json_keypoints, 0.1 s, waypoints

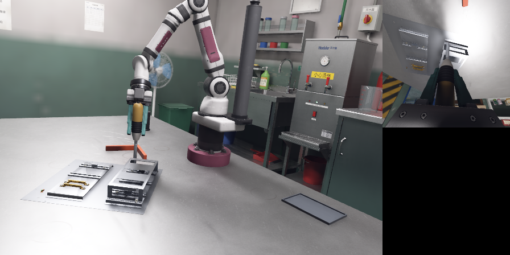R 321 12 137, 24 43 -87, -88 47 0, 33. Camera 711 862 376, -57 -79 -22, -82 56 10
{"arm": {"points": [293.0, -40.5, 241.1, 344.8, -1.1, 136.8, 297.8, 24.2, 136.6]}}

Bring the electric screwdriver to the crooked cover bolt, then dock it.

{"arm": {"points": [292.2, -40.1, 245.2, 330.0, 6.6, 140.9, 312.5, 16.4, 140.8]}}
